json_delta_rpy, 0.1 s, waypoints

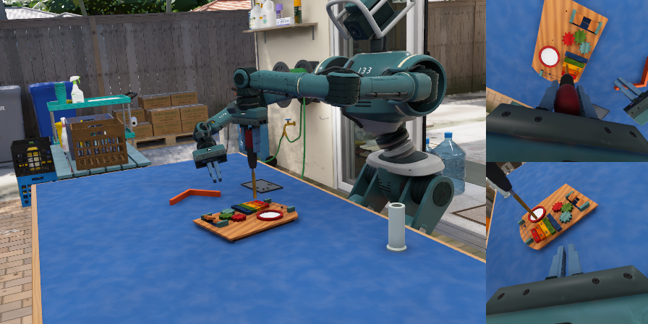R 569 -148 94, 7 78 -62, 97 -20 -13, 7. L 510 23 218, -1 -1 -100, 34 -94 0, 34. Base. Camera 1083 1354 520, -37 -90 -23, -92 39 -7

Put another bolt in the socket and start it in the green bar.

{"right": {"position": {"x": -54.3, "y": -23.1, "z": -4.7}, "rotation": {"roll": -14.9, "pitch": 21.4, "yaw": -26.3}, "grip": 0.08}, "left": {"position": {"x": 0.0, "y": 0.7, "z": -0.2}, "rotation": {"roll": 0.0, "pitch": -0.1, "yaw": 0.0}, "grip": 0.00}, "base": {"forward": 0.0, "left": -0.8, "turn_left": 0.0}}
